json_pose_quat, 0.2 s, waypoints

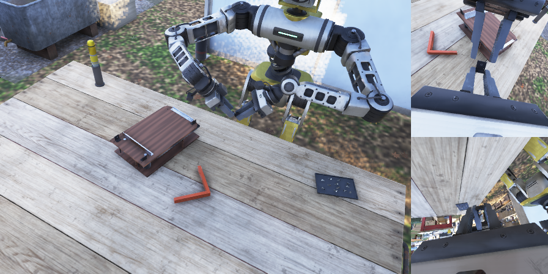R 432 -87 210, -33 59 -74, -88 -47 2, 29. L 413 -52 191, 34 -66 -67, -88 -47 2, 19. Base. Camera 1273 182 921, -66 -28 -70, -44 90 6
{"right": {"position": [0.432, -0.087, 0.210], "rotation": [0.178, -0.797, 0.484, 0.313], "gripper": 0.029}, "left": {"position": [0.413, -0.052, 0.191], "rotation": [0.215, 0.785, -0.469, 0.343], "gripper": 0.019}, "base": [0.000, 0.000, 0.000]}

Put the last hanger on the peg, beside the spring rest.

{"right": {"position": [0.429, -0.082, 0.205]}, "left": {"gripper": 0.012}}
